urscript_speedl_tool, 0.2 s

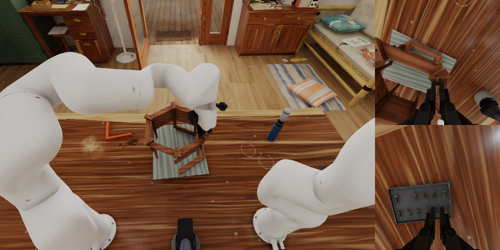R 662 735 287, 15 99 -7, -27 -2 -96, 8. L 57 576 454, 0 100 0, 53 0 -85, 6. Camera 804, 0 77 64, 100 0 0

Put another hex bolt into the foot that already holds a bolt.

speedl(in_tool([0.024, -0.011, 0.014, 0.02, 0.06, 0.02]), a=5) # right
rq_move(229) # right
speedl(in_tool([0.000, 0.000, 0.000, 0.00, 0.00, 0.00]), a=5) # left
rq_move(255) # left
